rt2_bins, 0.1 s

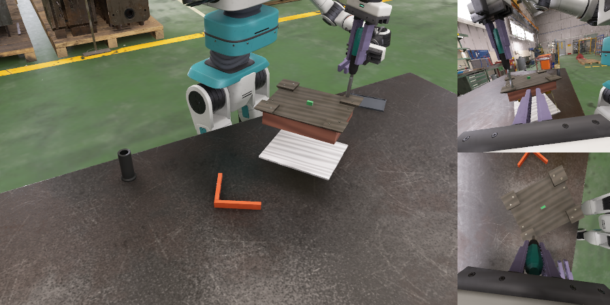R 541 -56 323, -3 -7 -100, -93 36 0, 27. L 448 70 220, -1 -99 -14, -100 1 0, 13. Base. Camera 1045 -1125 802, -56 58 -59, 72 69 0

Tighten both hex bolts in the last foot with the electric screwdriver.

0 128 128 130 128 128 128 255 128 128 128 128 128 128 230 128 128 128
